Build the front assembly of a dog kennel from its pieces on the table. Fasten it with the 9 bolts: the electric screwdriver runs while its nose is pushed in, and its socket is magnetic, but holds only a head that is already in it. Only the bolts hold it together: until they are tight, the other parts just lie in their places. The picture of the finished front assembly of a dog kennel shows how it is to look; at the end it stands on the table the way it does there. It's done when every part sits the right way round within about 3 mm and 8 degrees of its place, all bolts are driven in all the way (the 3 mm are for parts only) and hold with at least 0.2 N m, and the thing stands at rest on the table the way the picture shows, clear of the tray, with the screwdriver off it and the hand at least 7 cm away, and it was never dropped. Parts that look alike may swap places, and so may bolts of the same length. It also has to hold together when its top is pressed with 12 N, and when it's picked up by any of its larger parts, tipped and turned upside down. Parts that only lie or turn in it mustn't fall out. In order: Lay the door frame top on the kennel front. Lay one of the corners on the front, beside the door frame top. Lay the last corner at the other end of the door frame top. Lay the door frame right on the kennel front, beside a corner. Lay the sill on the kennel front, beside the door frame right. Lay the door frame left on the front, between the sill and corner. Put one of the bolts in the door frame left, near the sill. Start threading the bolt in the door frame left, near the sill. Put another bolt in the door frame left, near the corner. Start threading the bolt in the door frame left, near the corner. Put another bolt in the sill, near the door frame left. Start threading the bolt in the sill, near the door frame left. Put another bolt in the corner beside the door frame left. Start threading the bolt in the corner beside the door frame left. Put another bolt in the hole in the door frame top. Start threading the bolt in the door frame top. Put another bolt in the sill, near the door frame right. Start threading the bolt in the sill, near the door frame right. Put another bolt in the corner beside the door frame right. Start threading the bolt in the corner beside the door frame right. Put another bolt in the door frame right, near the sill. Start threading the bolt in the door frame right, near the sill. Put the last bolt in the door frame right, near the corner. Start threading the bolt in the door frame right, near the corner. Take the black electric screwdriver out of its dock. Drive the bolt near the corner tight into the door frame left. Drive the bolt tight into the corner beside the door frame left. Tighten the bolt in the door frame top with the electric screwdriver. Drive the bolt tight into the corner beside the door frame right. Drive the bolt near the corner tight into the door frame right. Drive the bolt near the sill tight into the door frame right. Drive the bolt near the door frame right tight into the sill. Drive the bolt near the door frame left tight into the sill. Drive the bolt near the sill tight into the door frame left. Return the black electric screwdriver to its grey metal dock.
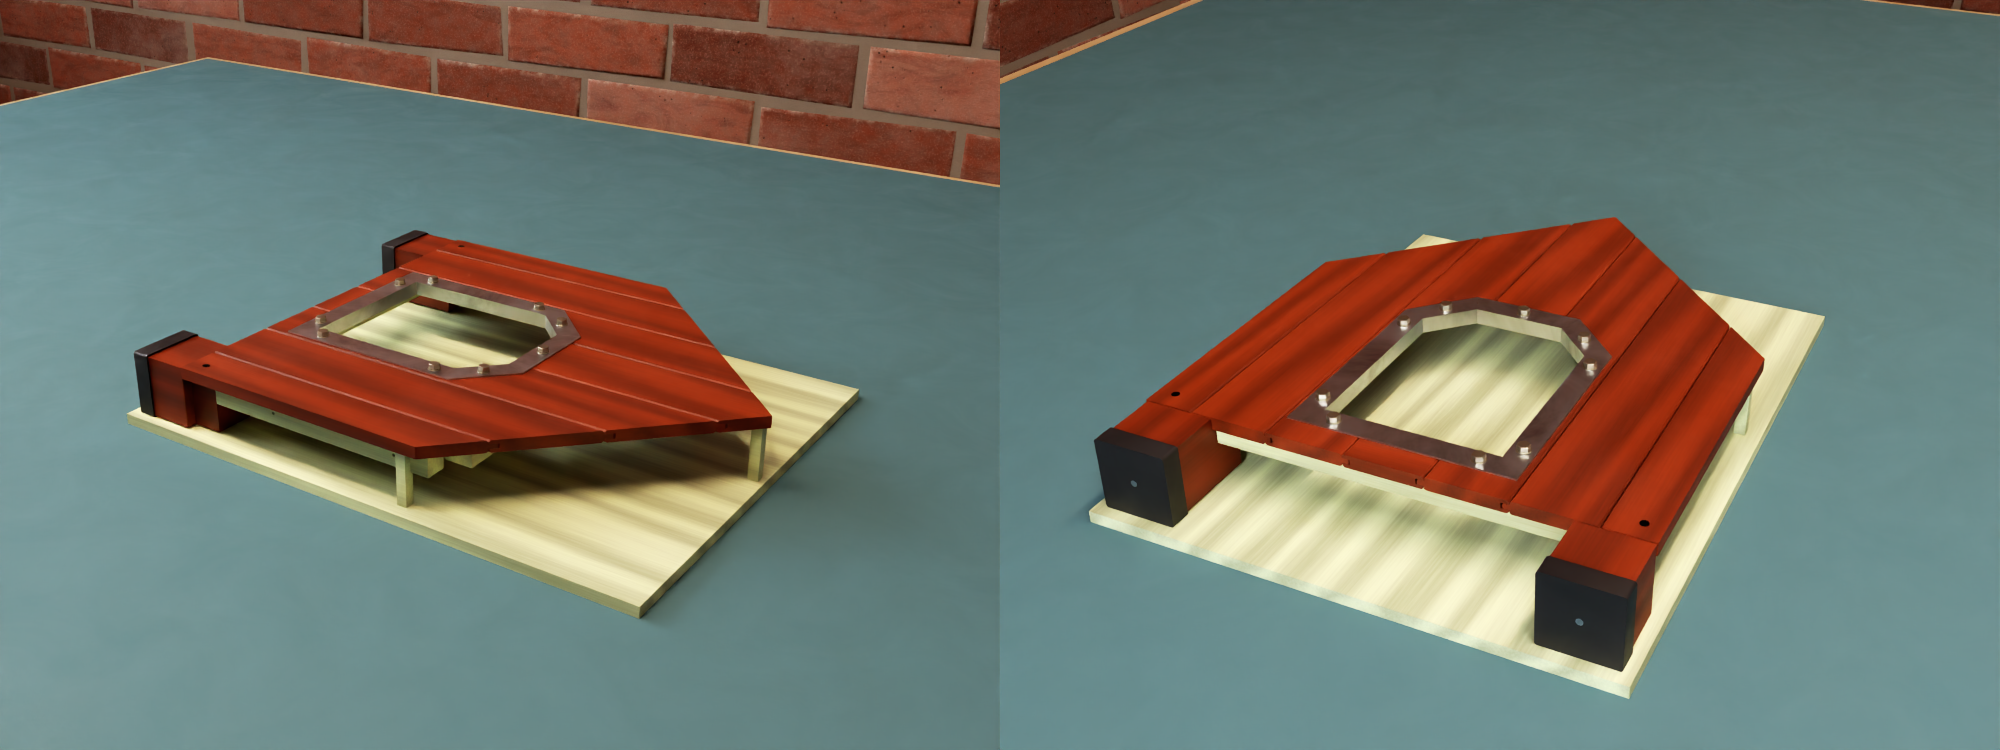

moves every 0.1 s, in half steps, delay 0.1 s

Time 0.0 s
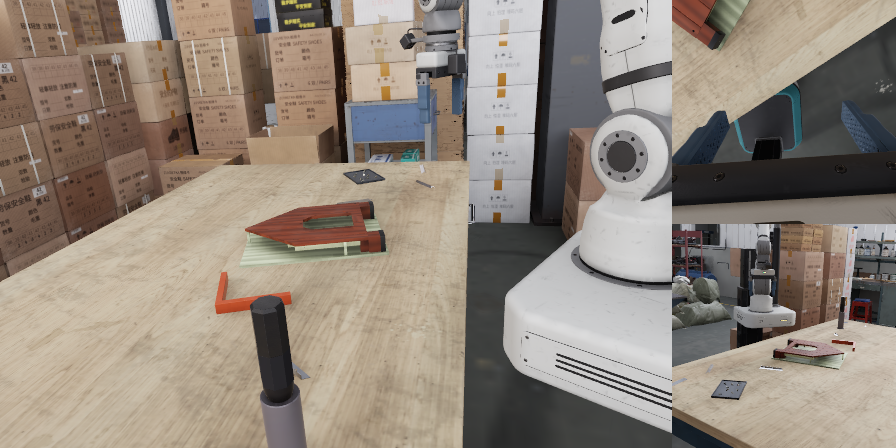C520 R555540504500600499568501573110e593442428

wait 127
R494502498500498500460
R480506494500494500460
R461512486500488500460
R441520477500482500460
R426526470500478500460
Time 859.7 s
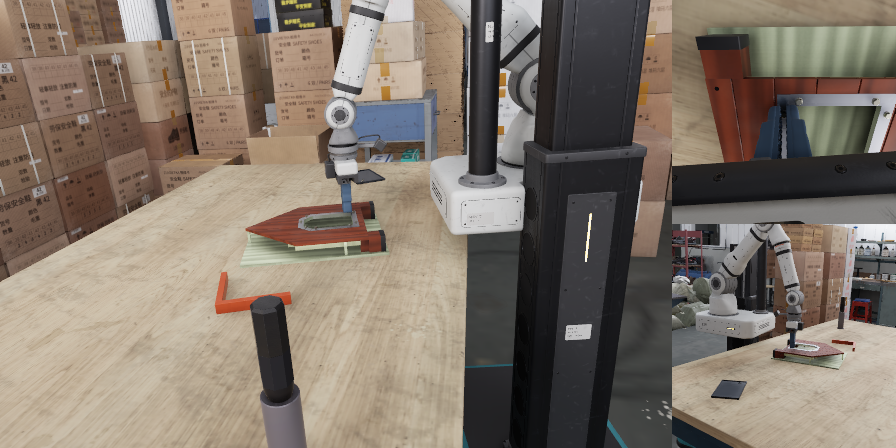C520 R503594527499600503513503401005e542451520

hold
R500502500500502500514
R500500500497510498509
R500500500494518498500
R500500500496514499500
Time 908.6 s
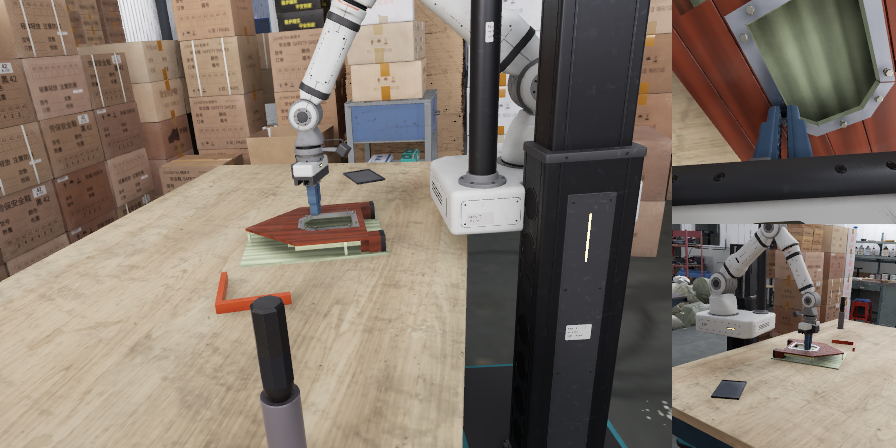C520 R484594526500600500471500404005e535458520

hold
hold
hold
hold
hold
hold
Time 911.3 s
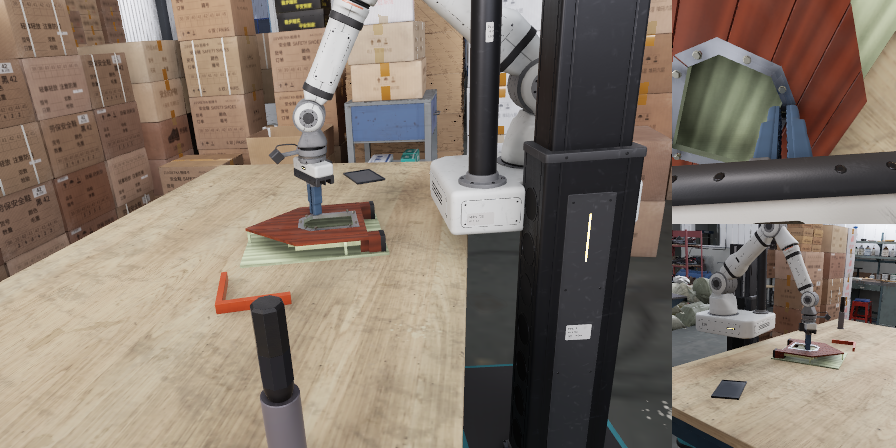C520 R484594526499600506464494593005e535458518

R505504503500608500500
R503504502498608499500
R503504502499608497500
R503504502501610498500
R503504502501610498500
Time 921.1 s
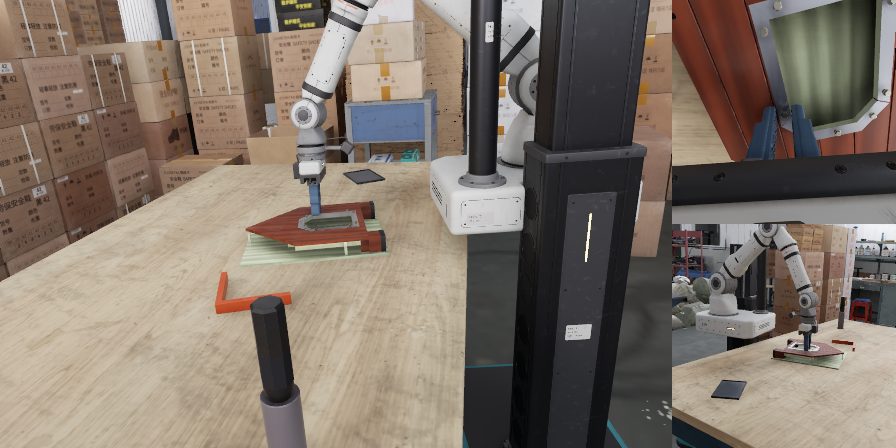C520 R484594526498600494493494400014e536458522

R497500498513444499500
R498500499506418499500
R499500502500404500500
R501500503500400500500
R500500500500398500500
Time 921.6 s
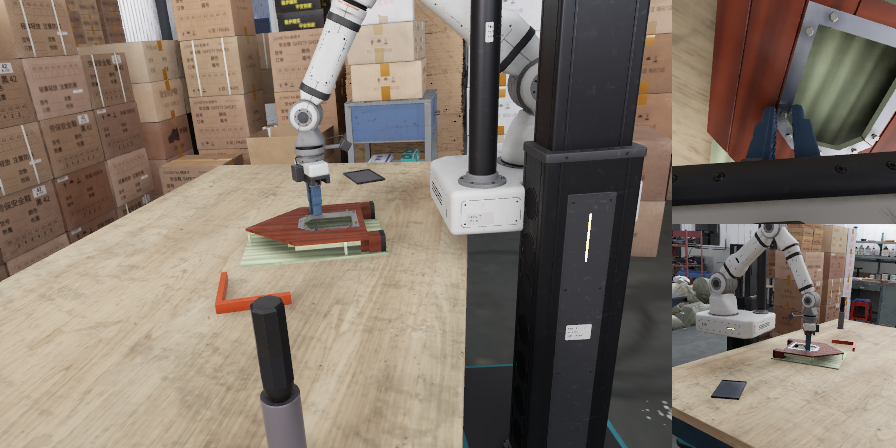C520 R484594526499600500556500417014e535458520

R500498500500398500500
R499500502500400500500
R500500500500400500500
R500500500501400498500
R500500500501398498500
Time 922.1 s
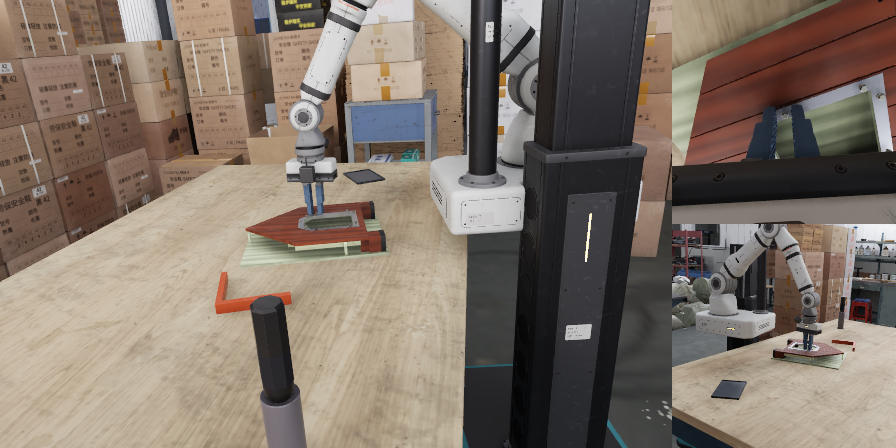C520 R484594526500600500600500495014e535458520

R500500500500398500500
R500500500500400500500
R500498500500400500500
R500500500500400500500
R500500500501398498500
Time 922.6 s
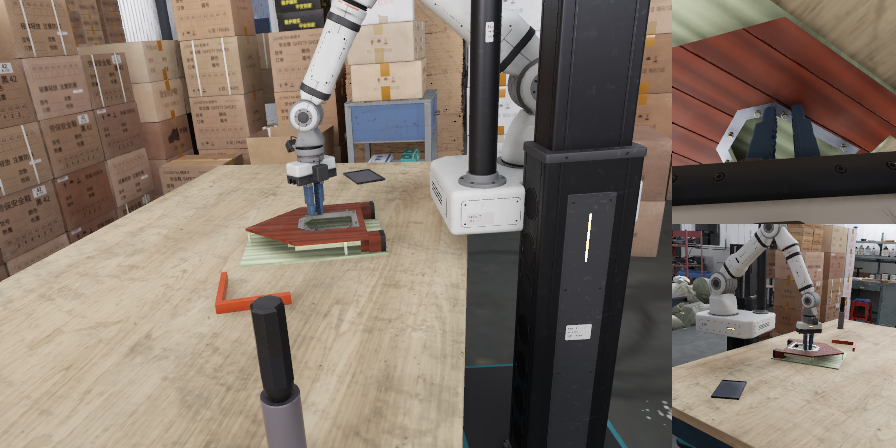C520 R484594526500600500564500577014e535458520

R503500499501398498500
R501498498500400500500
R500498500500400500500
R499500502500398500500
R500502500500398500500
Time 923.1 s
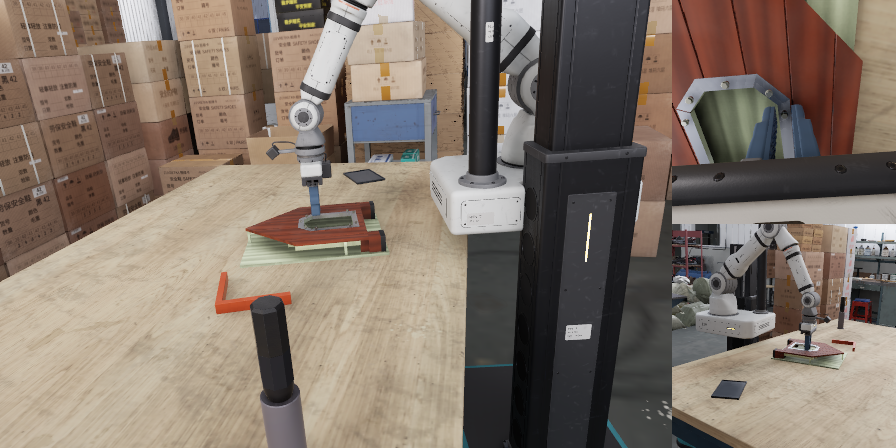C520 R484594526500600500477500597014e535458520

R500500500500400500500
R502500501500400500500
R500500500500400500500
R500500500502398501500
R500500500502398501500
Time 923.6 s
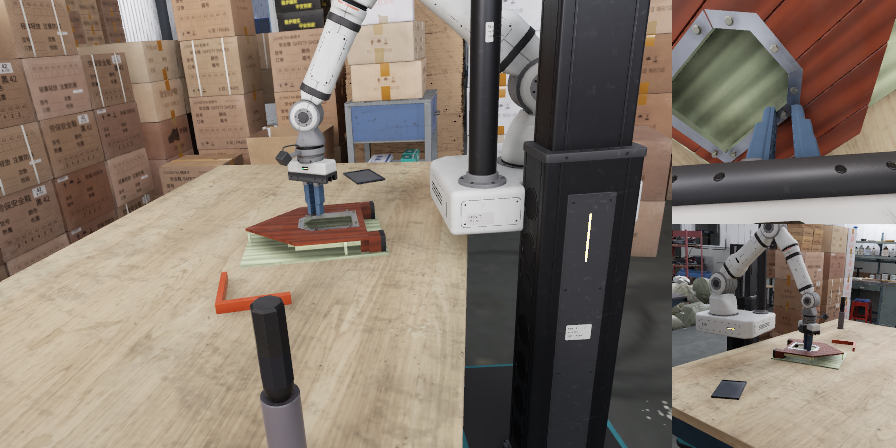C520 R484594526500600500408500540014e535458520

R500500500501400498500
R500500500501400498500
R498498499500398500500
R501498498500398500500
R500498500500400500500
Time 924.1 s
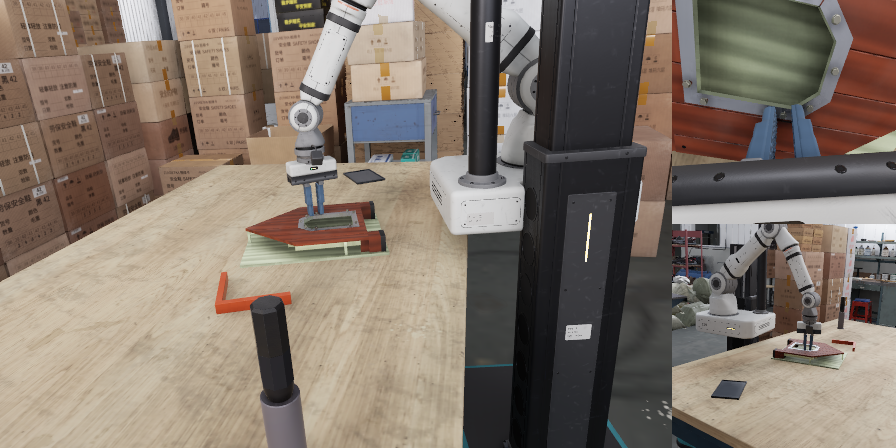C520 R483594526500600500409500458014e535458520

R500500500500400500500
R500500500500402500500
R500500500500432500500
R500500500500472500500
hold
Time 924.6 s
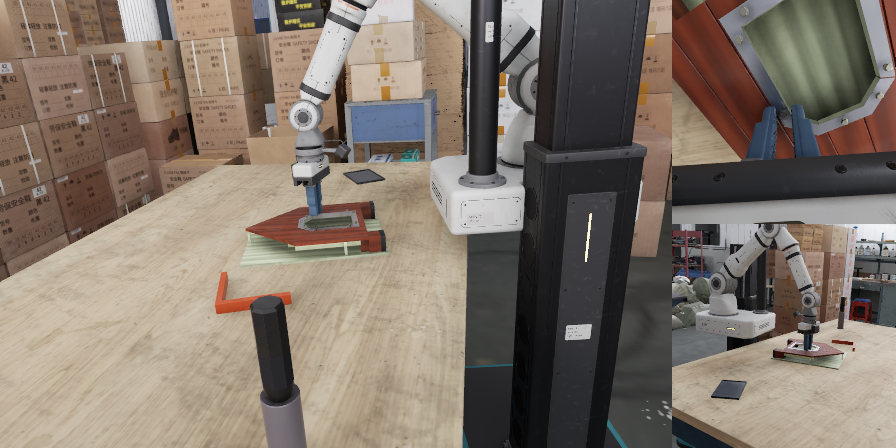C520 R484594526500600500472500404014e535458520

hold
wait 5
R501498503
hold
R502500501
hold
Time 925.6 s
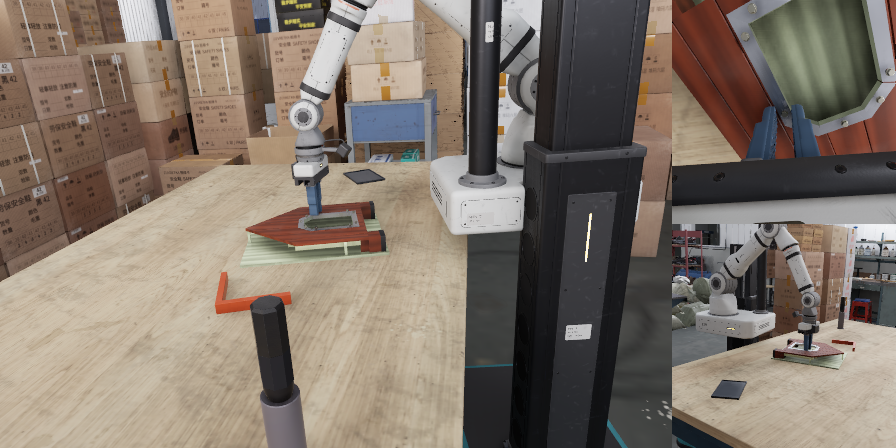C520 R484594526500600500472500404014e535458520

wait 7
R498500499
R499500497
hold
hold
hold
hold
hold
hold
R500500500500500500486
hold
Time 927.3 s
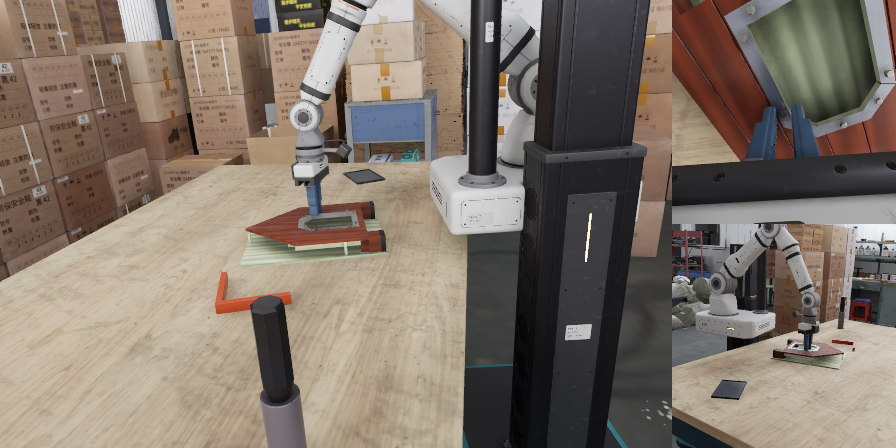C520 R484594526500600500472500404014e535458520

hold
hold
hold
hold
hold
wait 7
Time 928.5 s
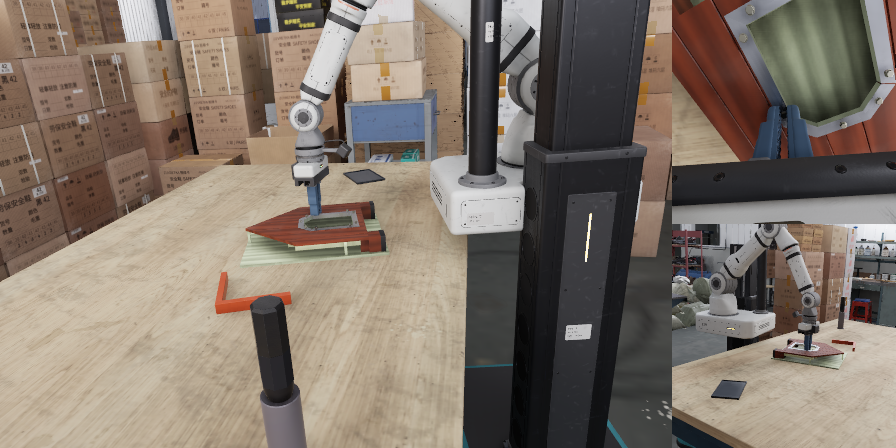C520 R484594526500600500472500404006e535458520

hold
R500500500494510498500
R500502500489526495500
R500502500491558496500
R500502500496588499500
